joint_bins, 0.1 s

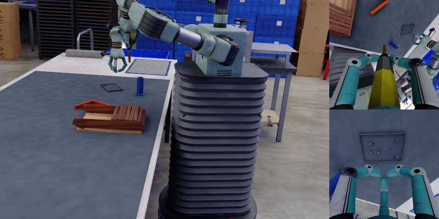R joints 100 60 -112 79 -111 94 -91, 518 -473 98, 0 0 -100, -17 -99 0, 15, tips 0 -15 132, 13 7 133, -13 8 133. L joints 110 24 -82 95 -87 91 8, 453 -30 354, -6 -48 -87, 77 -58 27, 27, tips 0 22 146, 19 -11 145, -18 -11 146. Torso joints 301. Base. Camera 477 1781 652, -11 -94 -33, -99 10 5

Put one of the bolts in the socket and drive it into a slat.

128 128 128 128 128 128 128 26 128 128 128 128 128 128 128 128 128 128 128 128 128 128 128 128 23 128 128 128 128 128 128 128 128 128 128 128 128 128
